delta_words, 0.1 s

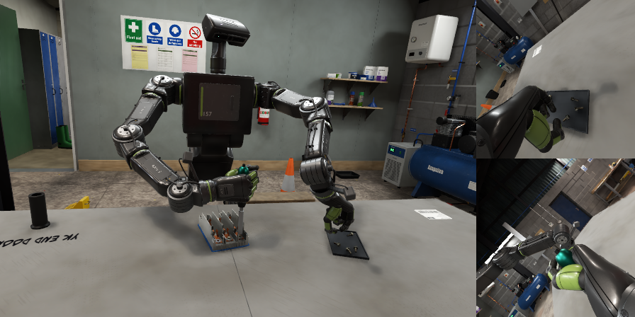R 62 244 783, 58 -9 81, 80 -14 -58, 0, tips 35 64 103, 20 38 68, 5 37 68, -9 32 64, -22 31 61. L 312 401 743, 0 100 1, -88 0 -48, 5, tips 18 -32 106, 18 -62 108, 6 -43 74, -10 -40 66, -21 -39 60. Base. Camera 441, 2 25 97, 100 -6 0

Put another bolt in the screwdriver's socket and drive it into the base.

R right 0 tipaway 0t499501499i500508487m501508487r498511490l500508488 L right 0t500500500i500500500m500500500r500500500l500500500 B500500500
